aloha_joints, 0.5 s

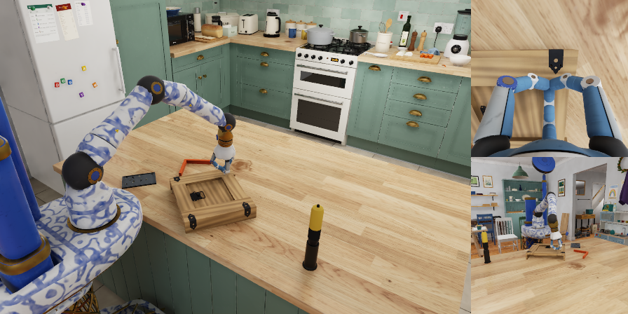R joints -5 56 -28 79 44 53 26, 631 -73 76, 11 16 -98, 42 -90 -10, 0, tips 0 -8 131, 7 4 131, -8 4 132. Torso joints 532. Base. Camera -383 -873 868, 71 51 -49, 59 -81 0
[-0.091, 0.976, -0.490, 1.379, 0.767, 0.919, 0.455, 0.00, 0.000, -0.008, 0.131, 0.007, 0.004, 0.131, -0.008, 0.004, 0.132, 0.532, 0.000, 0.000, 0.000]

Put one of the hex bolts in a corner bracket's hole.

[-0.090, 0.978, -0.486, 1.373, 0.771, 0.914, 0.455, 0.00, 0.000, -0.005, 0.130, 0.004, 0.001, 0.129, -0.005, 0.002, 0.130, 0.532, 0.000, 0.000, 0.000]
